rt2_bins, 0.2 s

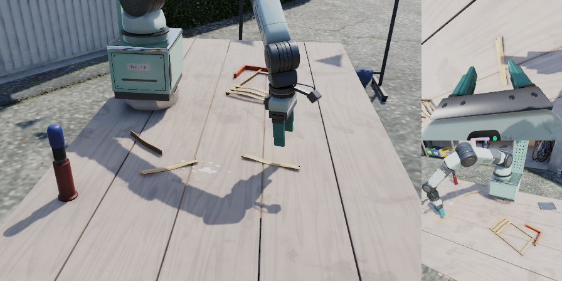R 471 -387 89, 10 6 -99, -30 -95 -9, 70. Camera 402 -1425 634, -11 87 -48, 99 13 0

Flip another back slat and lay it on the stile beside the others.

0 129 117 122 120 142 129 64
